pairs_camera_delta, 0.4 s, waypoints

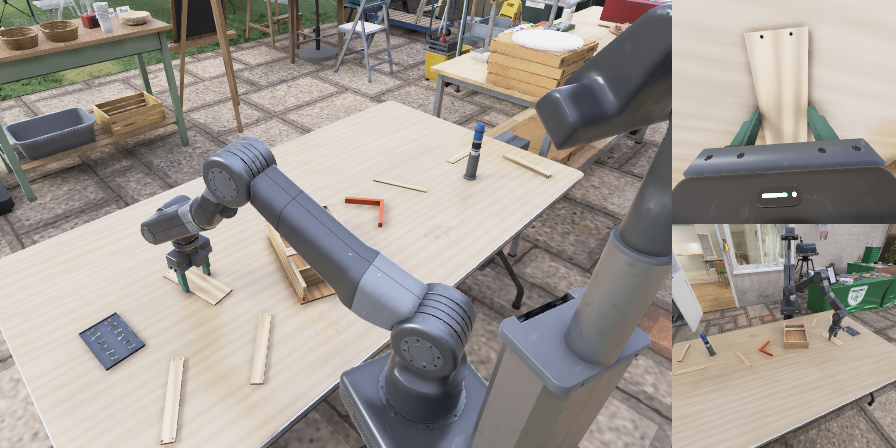R -381 152 1234, 0 79 61, 55 -51 67, 66. Base. Camera 1645, 0 -79 -61

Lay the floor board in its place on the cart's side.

position x=+5 y=-16 z=-13 rotation rx=-0.1 ry=-0.4 rz=-0.3 grip=-10
